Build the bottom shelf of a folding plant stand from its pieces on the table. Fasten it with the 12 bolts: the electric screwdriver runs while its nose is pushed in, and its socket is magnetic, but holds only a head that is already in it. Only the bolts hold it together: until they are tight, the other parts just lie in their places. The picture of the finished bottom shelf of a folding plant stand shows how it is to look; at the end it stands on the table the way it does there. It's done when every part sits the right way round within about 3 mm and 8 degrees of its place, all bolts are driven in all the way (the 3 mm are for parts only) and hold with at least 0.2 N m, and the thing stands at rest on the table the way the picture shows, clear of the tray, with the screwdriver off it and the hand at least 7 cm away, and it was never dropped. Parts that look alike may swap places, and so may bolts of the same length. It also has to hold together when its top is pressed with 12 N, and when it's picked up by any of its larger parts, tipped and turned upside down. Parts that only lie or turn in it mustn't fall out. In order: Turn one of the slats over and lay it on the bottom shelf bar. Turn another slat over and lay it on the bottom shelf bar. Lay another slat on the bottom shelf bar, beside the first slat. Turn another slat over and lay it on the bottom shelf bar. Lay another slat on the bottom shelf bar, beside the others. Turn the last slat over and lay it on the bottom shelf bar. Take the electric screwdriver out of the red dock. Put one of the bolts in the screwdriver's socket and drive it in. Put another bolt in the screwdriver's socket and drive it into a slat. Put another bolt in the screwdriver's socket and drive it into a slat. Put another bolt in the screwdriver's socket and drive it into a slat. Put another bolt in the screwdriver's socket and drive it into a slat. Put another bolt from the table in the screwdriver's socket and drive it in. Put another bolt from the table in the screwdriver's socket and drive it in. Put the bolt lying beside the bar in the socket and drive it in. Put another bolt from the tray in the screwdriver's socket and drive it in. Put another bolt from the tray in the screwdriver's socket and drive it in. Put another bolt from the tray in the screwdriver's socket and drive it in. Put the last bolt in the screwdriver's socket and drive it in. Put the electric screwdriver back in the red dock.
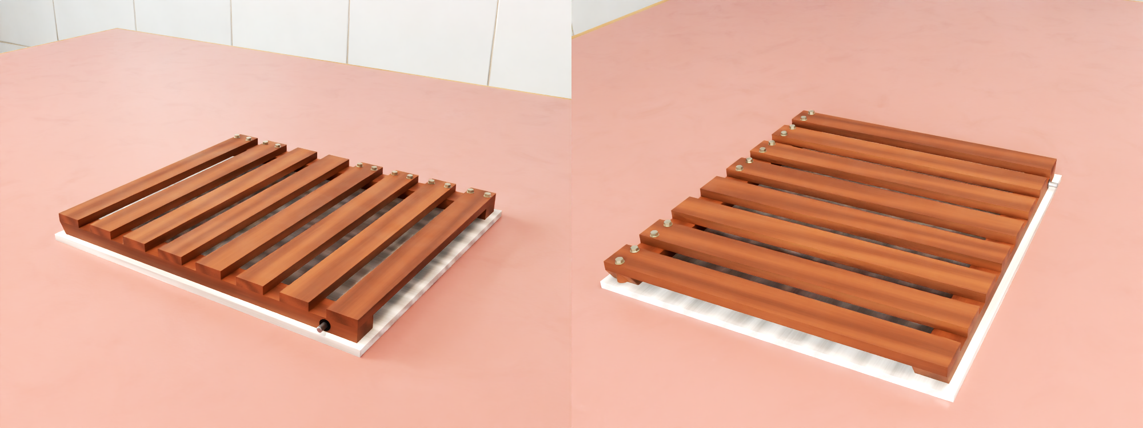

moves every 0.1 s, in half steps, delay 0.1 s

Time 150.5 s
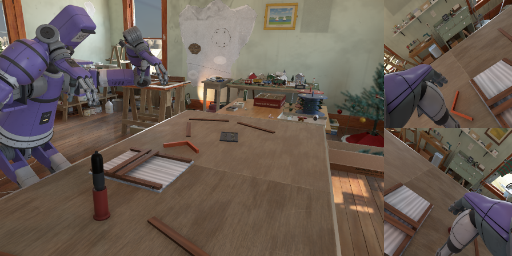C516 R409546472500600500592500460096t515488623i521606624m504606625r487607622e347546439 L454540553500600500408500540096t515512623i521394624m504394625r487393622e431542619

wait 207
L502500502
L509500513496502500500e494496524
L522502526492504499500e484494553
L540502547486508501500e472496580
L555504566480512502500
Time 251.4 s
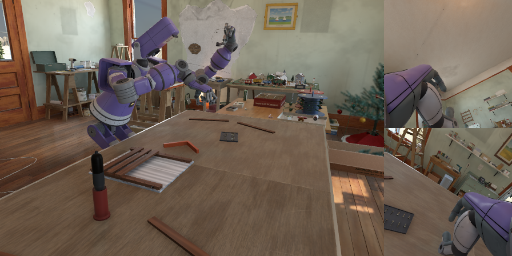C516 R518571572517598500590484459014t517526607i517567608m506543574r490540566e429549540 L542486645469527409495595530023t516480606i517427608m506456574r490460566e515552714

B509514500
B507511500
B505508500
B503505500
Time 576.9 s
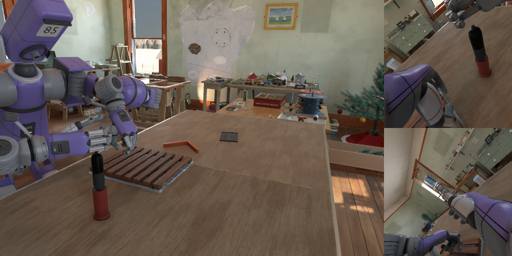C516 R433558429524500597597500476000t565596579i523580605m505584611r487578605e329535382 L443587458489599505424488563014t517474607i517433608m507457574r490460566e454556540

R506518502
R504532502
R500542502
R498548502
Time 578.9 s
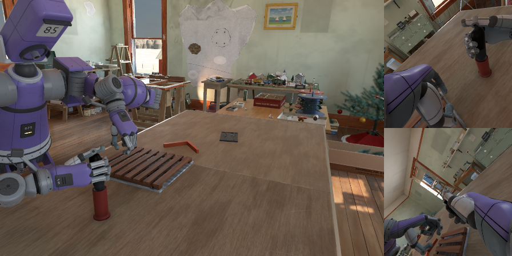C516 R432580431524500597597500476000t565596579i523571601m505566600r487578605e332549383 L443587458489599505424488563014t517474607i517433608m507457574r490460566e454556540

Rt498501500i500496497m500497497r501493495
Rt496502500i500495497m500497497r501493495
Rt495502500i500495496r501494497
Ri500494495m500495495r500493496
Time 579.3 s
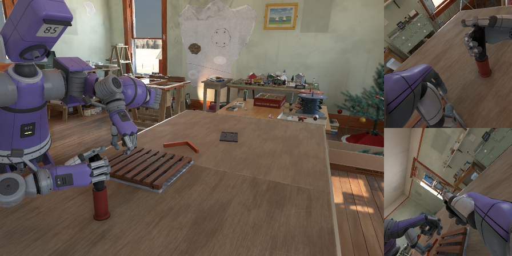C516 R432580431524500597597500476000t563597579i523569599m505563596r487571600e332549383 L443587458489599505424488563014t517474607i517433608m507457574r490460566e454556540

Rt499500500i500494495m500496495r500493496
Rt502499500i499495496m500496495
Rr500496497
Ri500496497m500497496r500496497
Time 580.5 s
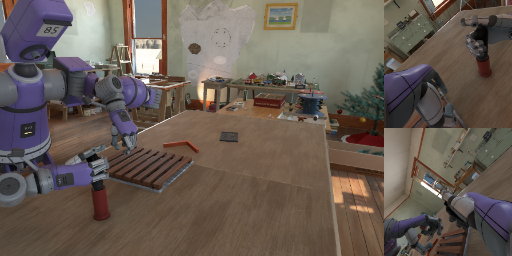C516 R432580431523500597597499477000t566595580i522557593m505554590r487560593e332549383 L443587458489599505424488563014t517474607i517433608m507457574r490460566e454556540

Ri500497496r501497497
Ri500497496m500498496
Ri500497496m500498496r500497497
Rm500498496
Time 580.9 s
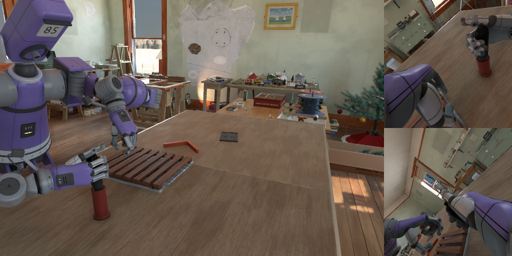C516 R432580431523500597597499477000t567595580i522555592m505553589r488559592e332549383 L443587458489599505424488563014t517474607i517433608m507457574r490460566e454556540

Ri499497496m500498496r500497497
Rm500498496
Ri499497496m500498496r500497497
R496498500m500498496
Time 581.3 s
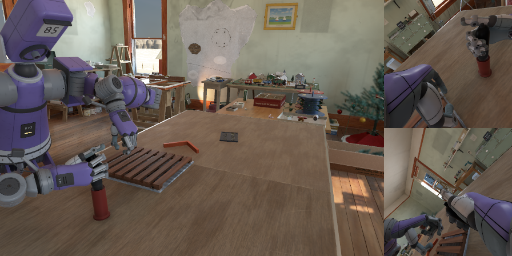C516 R432580431523500597597499477000t567594580i523553591m505551588r488557592e332549383 L443587458489599505424488563014t517474607i517433608m507457574r490460566e454556540

R496486500m500498496r500497497
R496468500i500497496m500498496
R498440502m500498496
R498424502i500497496m500498496r500498497
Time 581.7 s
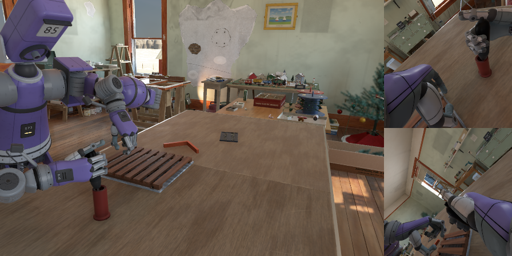C516 R432577431523500597597499477000t567595579i522551590m505549587r488555591e332547383 L443587457488599505424488563014t517474607i517433608m507457574r490460566e454556540

R500416500i500497496m500498495r500498497
R500416500r500498497e488442499
R500416500i500497496m500498495r500498497
R498428500r500498497
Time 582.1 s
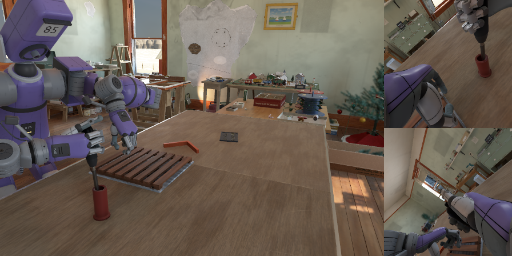C516 R432558431524500597597499476000t567595579i522549588m505546584r488551589e328537382 L443587457489599505424488563014t517474607i517433608m507457574r490460566e454555540

R498448500i500498496m500498495r500498497
R500466500i500498496m500499495r500498497
R500484500i500498496m500499495r500498497
Ri500498496m500499495r500498496
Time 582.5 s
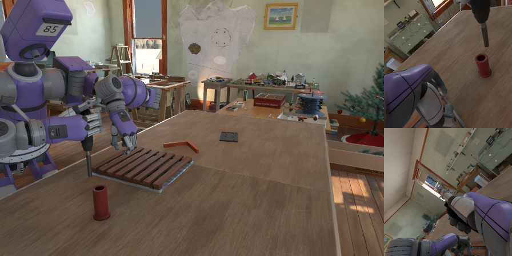C516 R432548431524500597597500476000t568594579i522546586m505543581r488548586e326530382 L443587458489599505424488563014t517474607i517433608m507457574r490460566e454555540

Ri500498496m500499495
Ri500498496m500499495r500498496
Ri500498496m500499495
Ri500498496r500498496
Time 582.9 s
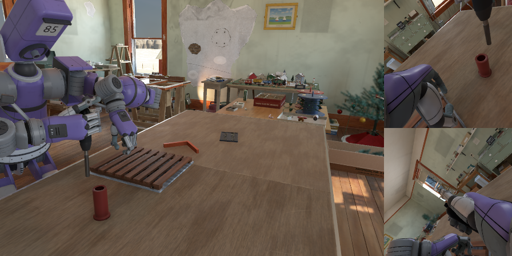C516 R432548431524500597597500476000t568594579i522544585m505540578r488546583e326530382 L443587457489599505424488563014t517474607i517433608m507457574r490460566e454555540

Ri500498496m500499495
Ri500498496r500499496
Ri500498496m500499495r500499496 B500501500
Ri500498495r500499496 B499502499
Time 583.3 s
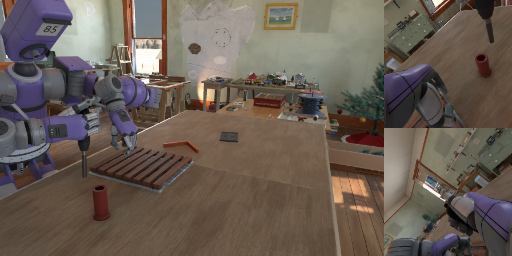C516 R432548431524500597597500476000t569594579i521542583m505538576r488543580e326530382 L443587457489599505424488563014t517474607i517433608m507457574r490460566e454555540

Rm500499495r500499496 B497505499
Ri500498495r500499496 B496508498
Rm500500495r500499496 B495510497
Rm500500495r500499496 B494512497
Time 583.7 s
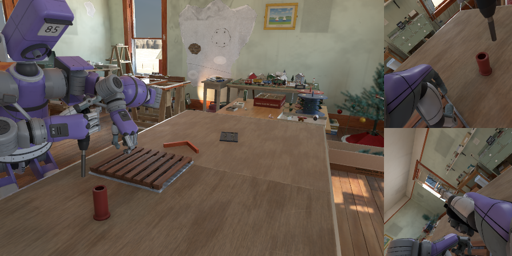C516 R432548432524500597597500476000t569594579i521541582m505537574r488541577e326530384 L443587459489599506424488564014t517474607i517433608m507457574r490460566e454555542

Ri500499495 B492515497
Ri500499495m500500495r500499496 B491517496
Ri500499495 B490519495
Ri500499495m500500495r500499496 B489521494
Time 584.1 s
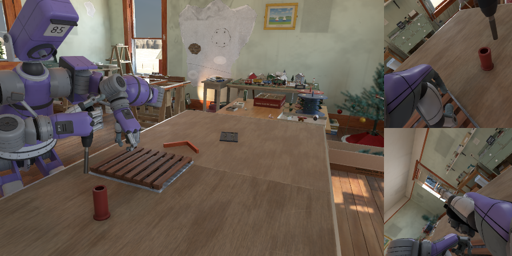C516 R433548438525500597597500475000t569594579i521539581m505535572r488539575e326530391 L444587465489599506425488564014t517474607i517433608m507457574r490460566e456555547

Ri500499495 B487524493
Rr500499496 B486526493
Ri500499495m500500495 B485528493
Rr500499496 B485529493
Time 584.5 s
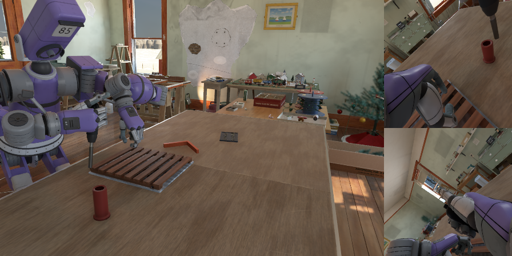C516 R434548449528500596596500472000t569594579i521538579m505534570r488537573e326530403 L446587475489599506426488566014t517474607i517433608m507457574r490460566e459555556

B484531492
Ri500499495m500500495r500500496 B483532491
Rr500500496 B482534491
B482536490
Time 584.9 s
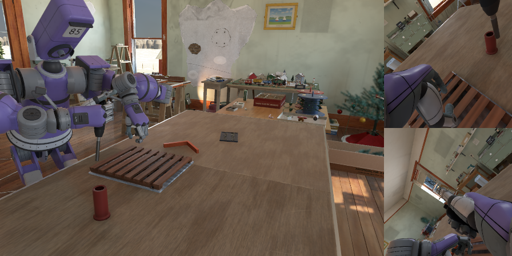C516 R435548460530500596596500470000t569594579i521537579m505534569r488536571e327530417 L448587486489599506427488568014t517474607i517433608m507457574r490460566e463555567

Rm500500495r500500496 B481537490
Ri501499495r500500496 B481538490
B480538490
Rm500500495r500500496 B479539490
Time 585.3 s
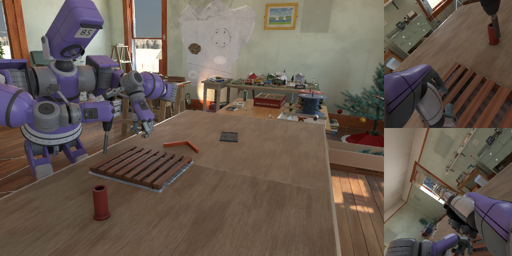C516 R438548476533500594594500467000t569594579i521537578m505533568r488535570e328530435 L451587501489599507430488570014t517474607i517433608m507457574r490460566e469555581

Ri500499495 B479540490
Rr500500496 B479541489
Rm500501495 B479541489
Ri500499495r500500496 B479541489
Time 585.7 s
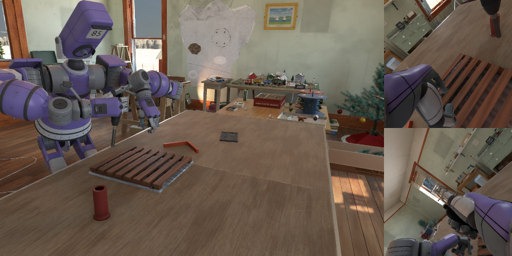C516 R440548489535500594594500465000t569594579i521536578m505532568r489534569e330530454 L454587515489599507432488572014t517474607i517433608m507457574r490460566e475555595

B479541490
B478542489
Rm500501495r500500496 B479540489
Ri500499495 B479540489
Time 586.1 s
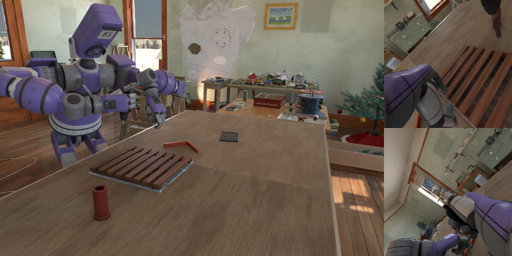C516 R445548508539500592592500461000t569594579i521536578m505532568r489534569e332530473 L459587532490599507434488574014t517474607i517433608m507457574r490460566e482555610

B480538490
Rr500500496 B480538490
Rm500501495 B481537490
B482536491
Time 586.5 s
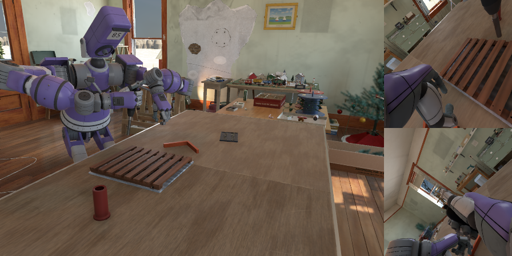C516 R448548521541500591591500459000t569594579i521536577m505532567r489533568e335530492 L463587545490599507436488576014t517474607i517433608m507457574r490460566e489555624

Rr500500496 B482536491
Ri500499495 B482534491
B483532491
Rm500501495r500500496 B483531492
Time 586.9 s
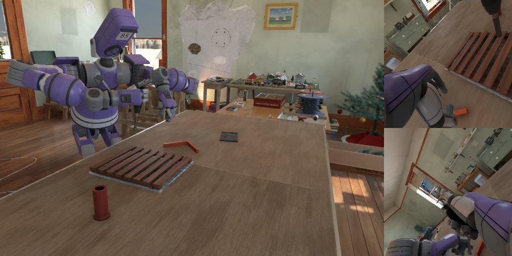C516 R452548536544500590590500456000t569594579i521535577m505532567r489533568e338530508 L469587559490599508439488578014t517474607i517433608m507457574r490460566e496555636

B485529493
B486527493
Rr500500496 B487525493
Rm500501495 B488523494
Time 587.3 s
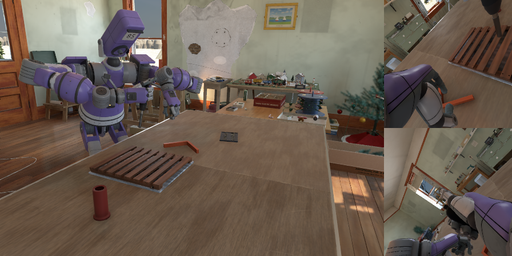C516 R456548547546500589589500454000t569594579i521535577m505532567r489533568e341530523 L473587570490599508441488579014t517474607i517433608m507457574r490460566e502555646

B489521495
B490519495
Ri500499495 B491517495
Rr500500496 B493514496
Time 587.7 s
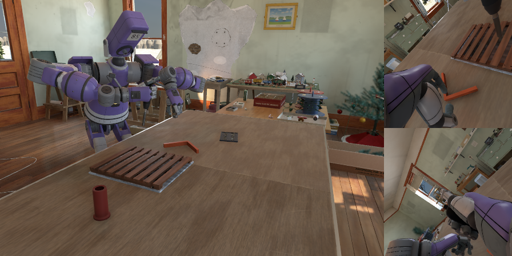C516 R458548554548500588588500452000t569594579i521535577m505532567r489533568e344530533 L476587577490599508442488580014t517474607i517433608m507457574r490460566e506555654

B494511497
B495510498
Rm500501495 B496507498
B497505499
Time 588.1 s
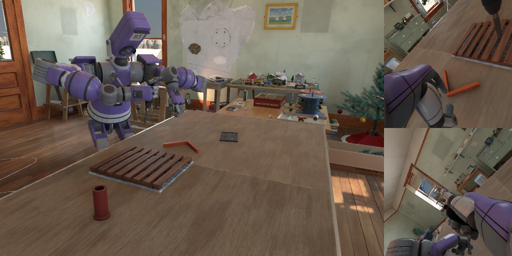C516 R460548558548500588588500452000t569594579i521535577m505532566r489533567e345530538 L477587581490599508443488581014t517474607i517433608m507457574r490460566e509555658

hold
hold
Rr500500496
hold
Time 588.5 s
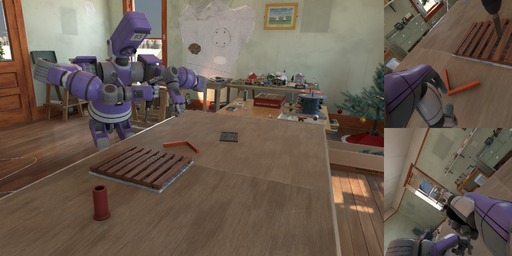C516 R460548559548500588588500452000t569594579i521535577m505532566r489533567e346530540 L478587582490599508443488581014t517474607i517433608m507457574r490460566e509555659

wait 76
L502500500t500497500i500502500
L512500503t500495500i500505500
L525502508498500498500
L547504518t500497500i500505500
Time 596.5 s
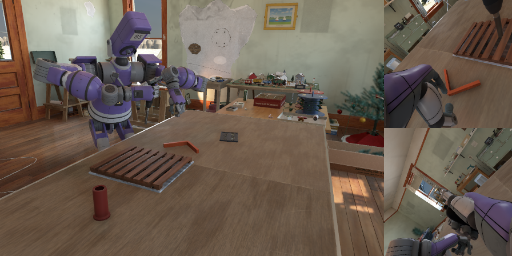C516 R460548559548500588588500452000t569594579i521535577m505532566r489533567e346530540 L479587582491599508443488581011t517471607i517434608m507457574r490460566e510555660

L570504525496500498500i501505500
L586502531494500496500t500499500i501505500
L594500533t500498500
L598500534496500496500t500497500
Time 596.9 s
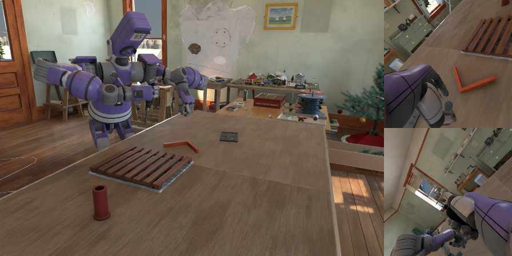C516 R460548559548500587587500452000t569594579i521535577m505532566r489533567e345530540 L492588587493600506442491581005t517468607i518441608m507457574r490460566e511554673

L596502533494500496500t500496500
L596502535494500496500t500499499i500502499m500500499r500500499e493478566
L592504533494500496500t501497498i501504498m500500497r500500497
L594502531494500494500t501496497i501506497
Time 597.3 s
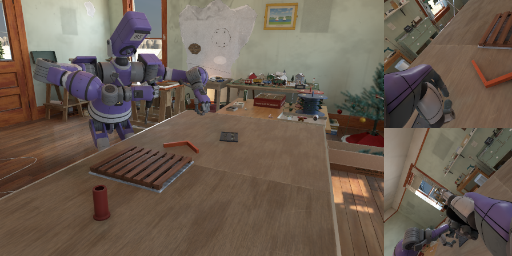C516 R460548559548500587587500452000t569594579i521535577m505532566r489533567e345530540 L511588593495600503442495582001t517465607i519442608m507457574r490460566e510551687

L598502534496500494500t500499501i499498501m500500501r500500501
L596502533496500496500
L596502533494500496500
L596502533494500496500t500501500
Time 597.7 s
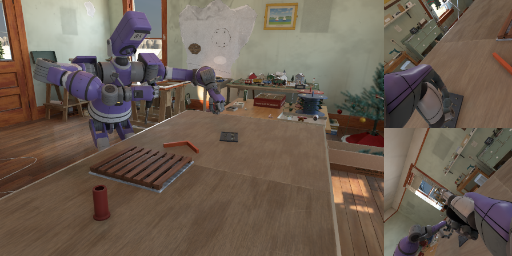C516 R460548559548500587587500452000t569594579i521535577m505531566r489533567e346530540 L534588601499600499443500582000t518463606i519444607m507457573r490460565e508548695

L596502535494500494500
L588504531
L584510529496500496500
L563526519496500496500
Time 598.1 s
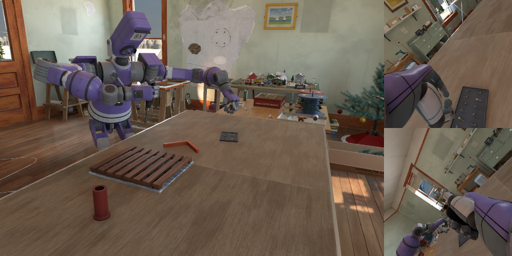C516 R460548559548500587587500452000t569594579i521535577m505531566r489533567e346530540 L552589608502600496443504582000t518464606i518442608m507457574r490459566e508548697

L543538513
L520540506
L506532502
L500520500
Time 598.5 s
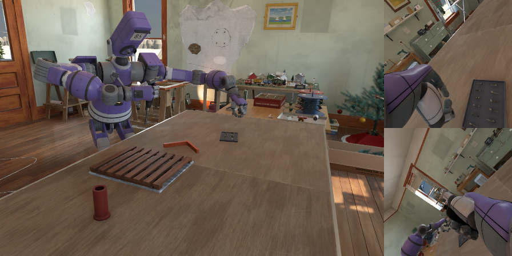C516 R460548559548500587587500452000t569594579i521535577m505531566r489533567e346530540 L564596611503600494443507582000t518464606i518442608m507457574r490459566e508550696

Le500494504
hold
hold
hold
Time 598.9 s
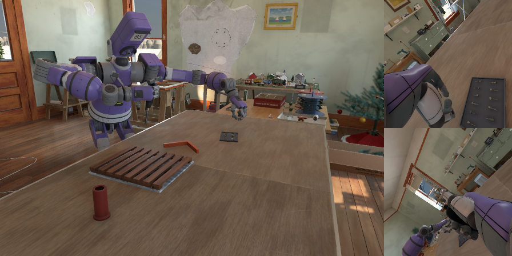C516 R460548559548500588588500452000t569594579i521535577m505531566r489533567e346530540 L564598611504600494443507582000t518464606i518442608m507457574r490459566e508550696

hold
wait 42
L498502498498502500500
L492508495498508500500
L483516491498514500500
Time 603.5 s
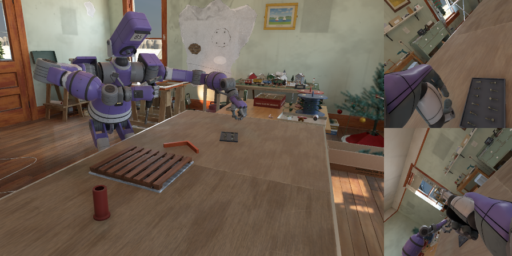C516 R460548559548500588588500452000t569594579i521535577m505531566r489533567e345530540 L564598611504600494443507582000t518464606i518442608m507457574r490459566e508550696

L473526482498524500500
L468534477498532498500
L466538477498534498500
L464538477498534500500
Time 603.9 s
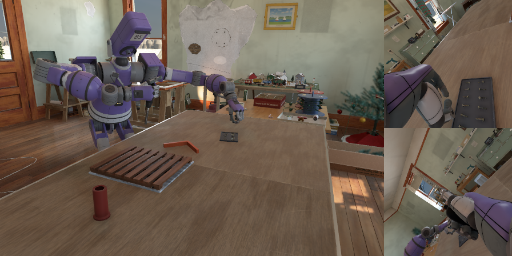C516 R460548559548500588588500452000t569594579i521535577m505531566r489533567e345530540 L560603608503600492455508589000t518464606i518442608m507457574r490459566e508552695

L464538475498534500500
L470534478498530500500
L477526482498522500500
L485516489498514500500
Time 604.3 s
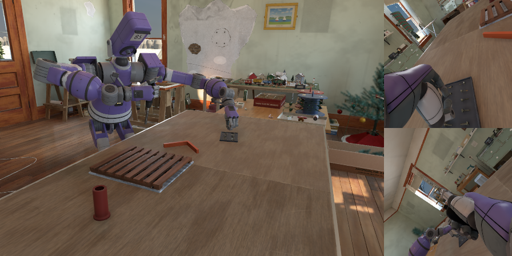C516 R460548559548500588588500452000t569594579i521535577m505531566r489533567e345530540 L552612602502599490481510598000t518464606i518442608m507457574r490459566e508556692

Rr500500496 L494506496
hold
hold
Ri500499495m500501495
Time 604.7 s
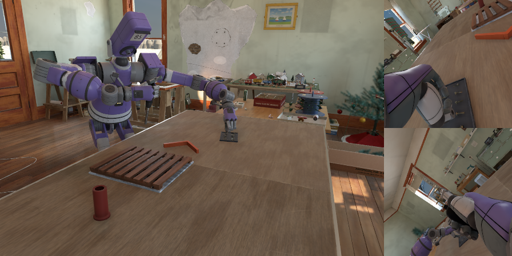C516 R460548559548500588588500452000t569594579i521535577m505531566r489532567e345530540 L550614601502599489487511599000t518464606i518442608m507457574r490459566e508558691

hold
hold
hold
Rr500500496
hold
hold
Ri500499494
hold
Rm500501495
hold
Rr500500496
hold
hold
Rm500501495
hold
hold
Rr500500496
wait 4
Rr500500495
hold
hold
Rm500501495
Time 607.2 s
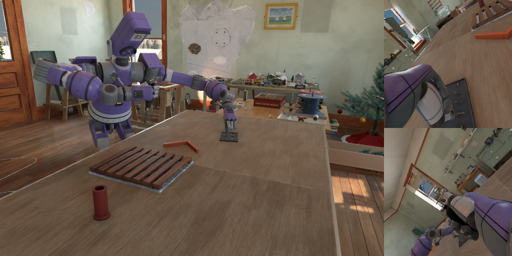C516 R460548559548500588588500452000t569594579i521534576m505531566r489532566e345530540 L550614601502599489487511599000t518464606i518442608m507457574r490459566e508558691

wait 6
L496502500500504500500
L490510497502510500500
L486516497504516500500
L480520496506520500500
